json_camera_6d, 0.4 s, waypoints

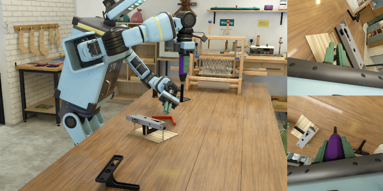R 172 -113 1417, -1 97 24, 28 24 -93, 34. L 127 85 1798, -19 62 -77, -84 -51 -21, 8. Base. Camera 637, 1 -97 -24
{"right": {"position": [0.172, -0.113, 1.417], "rotation": [0.961, -0.059, 0.270, 0.276, 0.236, -0.932], "gripper": 0.034}, "left": {"position": [0.127, 0.085, 1.798], "rotation": [0.517, -0.601, -0.609, -0.836, -0.509, -0.206], "gripper": 0.008}, "base": [0.000, 0.000, 0.000]}

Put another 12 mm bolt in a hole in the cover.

{"right": {"position": [0.172, -0.114, 1.416], "rotation": [0.961, -0.059, 0.270, 0.276, 0.237, -0.932], "gripper": 0.000}, "left": {"position": [0.111, 0.098, 1.708], "rotation": [0.114, -0.844, -0.523, -0.975, -0.196, 0.104], "gripper": 0.000}, "base": [0.000, 0.000, 0.000]}
